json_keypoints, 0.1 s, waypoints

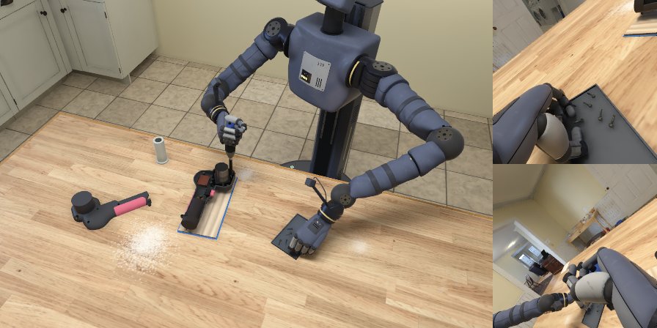R 526 81 258, -34 94 -4, 94 34 8, 0, tips 36 65 102, 20 39 68, 5 37 69, -9 32 68, -21 29 65. L 572 351 -1, 9 -18 -98, -100 -5 -9, 11, tips 17 -27 104, 18 -61 108, 7 -44 74, -10 -40 66, -22 -39 59. Base. Camera 1151 725 1016, -49 -52 -70, -73 69 0
{"right": {"points": [567.1, -31.3, 263.3, 516.7, 77.9, 257.7, 535.4, 84.8, 259.3], "thumb": [35.5, 65.3, 101.9], "index": [20.1, 38.9, 67.9], "middle": [5.5, 36.9, 68.8], "ring": [-9.2, 32.2, 67.6], "little": [-21.4, 28.6, 65.2]}, "left": {"points": [560.5, 373.1, 116.3, 556.4, 350.4, -2.5, 587.1, 351.9, 0.2], "thumb": [17.5, -26.5, 104.4], "index": [18.1, -61.0, 107.8], "middle": [6.6, -43.8, 74.2], "ring": [-9.7, -40.0, 65.8], "little": [-21.5, -38.8, 59.4]}, "base": [0.0, 0.0, 0.000]}

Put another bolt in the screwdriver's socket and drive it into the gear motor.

{"right": {"points": [566.7, -29.0, 264.4, 516.7, 80.3, 258.5, 535.4, 87.2, 259.8], "thumb": [33.6, 71.4, 98.0], "index": [20.0, 44.9, 53.0], "middle": [4.7, 43.9, 52.8], "ring": [-9.3, 39.7, 45.7], "little": [-22.2, 39.5, 49.3]}, "left": {"points": [558.9, 372.8, 113.8, 553.6, 349.8, -5.1, 587.3, 352.1, -2.2], "thumb": [17.2, -24.5, 106.0], "index": [17.3, -61.7, 108.4], "middle": [6.6, -43.9, 74.2], "ring": [-9.7, -40.0, 65.9], "little": [-21.5, -38.9, 59.5]}, "base": [-0.2, 0.0, 0.000]}
